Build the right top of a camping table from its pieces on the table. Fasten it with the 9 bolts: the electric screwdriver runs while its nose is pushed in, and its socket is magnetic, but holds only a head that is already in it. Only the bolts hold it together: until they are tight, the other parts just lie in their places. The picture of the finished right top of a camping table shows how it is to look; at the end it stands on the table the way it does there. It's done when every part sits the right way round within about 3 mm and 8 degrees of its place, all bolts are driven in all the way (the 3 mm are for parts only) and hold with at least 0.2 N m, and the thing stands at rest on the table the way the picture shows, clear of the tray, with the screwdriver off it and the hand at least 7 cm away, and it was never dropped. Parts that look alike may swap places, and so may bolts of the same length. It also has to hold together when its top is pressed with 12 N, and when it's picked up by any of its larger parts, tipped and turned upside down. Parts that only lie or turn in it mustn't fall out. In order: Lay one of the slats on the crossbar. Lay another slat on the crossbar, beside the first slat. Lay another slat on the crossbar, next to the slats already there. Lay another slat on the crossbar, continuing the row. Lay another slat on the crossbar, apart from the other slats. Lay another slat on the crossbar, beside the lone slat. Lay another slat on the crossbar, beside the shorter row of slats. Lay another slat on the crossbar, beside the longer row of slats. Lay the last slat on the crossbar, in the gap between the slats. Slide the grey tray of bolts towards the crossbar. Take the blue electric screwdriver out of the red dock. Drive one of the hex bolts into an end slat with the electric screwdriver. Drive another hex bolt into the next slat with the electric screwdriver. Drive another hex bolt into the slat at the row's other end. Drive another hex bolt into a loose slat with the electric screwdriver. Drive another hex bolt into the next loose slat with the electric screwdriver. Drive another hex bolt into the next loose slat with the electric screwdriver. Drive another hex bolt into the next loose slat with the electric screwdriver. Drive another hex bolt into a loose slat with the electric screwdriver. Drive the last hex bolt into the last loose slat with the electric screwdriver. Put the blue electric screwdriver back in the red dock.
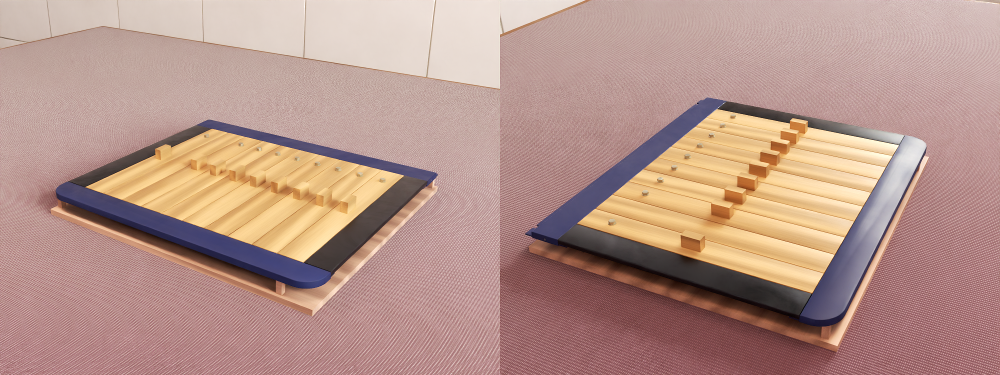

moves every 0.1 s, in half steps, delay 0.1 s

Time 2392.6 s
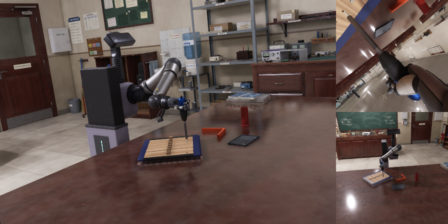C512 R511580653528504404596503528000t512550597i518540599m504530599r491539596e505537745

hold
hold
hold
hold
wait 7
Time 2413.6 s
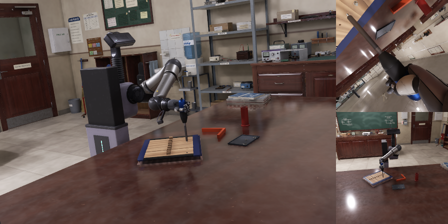C512 R511583653528504404596503528000t512550597i518540599m504530599r491539596e505538744

R499498503
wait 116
R499498503
R499502503
R499506503
R499510503
hold
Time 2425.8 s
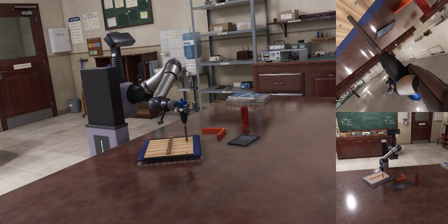C512 R511583653528504404596503528000t512550597i518540599m504530599r491539596e505538744

hold
hold
R499506503
hold
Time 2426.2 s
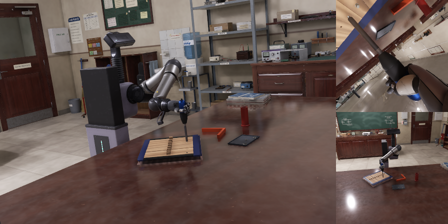C512 R511584653528504404596503528000t512550597i518540599m504530599r491539596e505539743

R499506503500500500500
hold
R501506502
R501506502
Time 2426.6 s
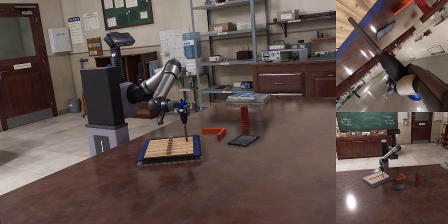C512 R511584653528504404596503528000t512549597i518540599m504530599r491539596e505539743

hold
R499506503
hold
R499506503
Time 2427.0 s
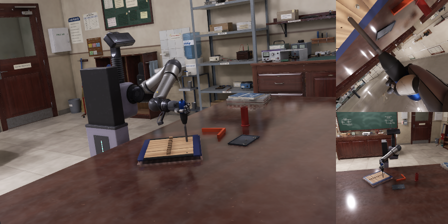C512 R511584653528504404596503528000t512549597i518540599m504530599r491539596e505539743

hold
hold
R499506503
hold
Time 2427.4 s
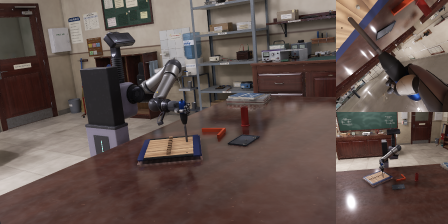C512 R511584653528504404596503528000t512549597i518540599m504530599r491539596e505539743

R499506503
hold
R501506502
hold
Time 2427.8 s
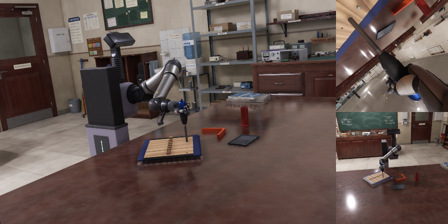C512 R511584653528504404596503528000t512549597i518540599m504530599r491539596e505539743

R501506502
R499506503
hold
R499506503
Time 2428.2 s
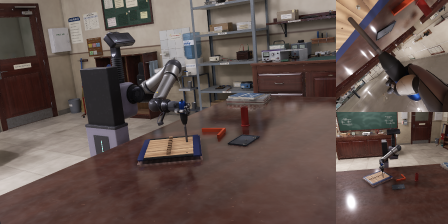C512 R511584653528504404596503528000t512549597i518540599m504530599r491539596e505539743

hold
hold
R499506503
hold
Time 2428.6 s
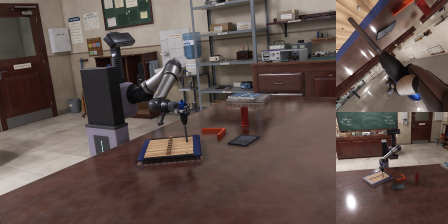C512 R511585653528504404596503528000t512549597i518540599m504530599r491539596e505539743

R499506503
hold
R501506502
hold
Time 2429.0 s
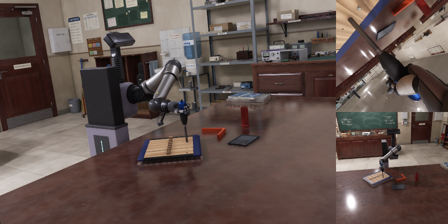C512 R511585653528504404596503528000t512549597i518540599m504530599r491539596e505539743

R501506502
R499508503
R499506503
hold
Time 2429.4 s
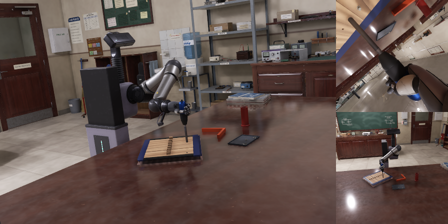C512 R511585653528504404596503528000t512549597i518540599m504530599r491539596e505539743

hold
R499506503
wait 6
Re459464485
hold
hold
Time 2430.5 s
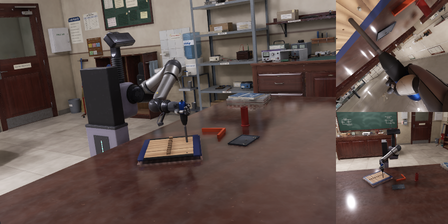C512 R511585653528504404596503528000t512549597i518540599m504530599r491539596e504538742

hold
hold
hold
hold
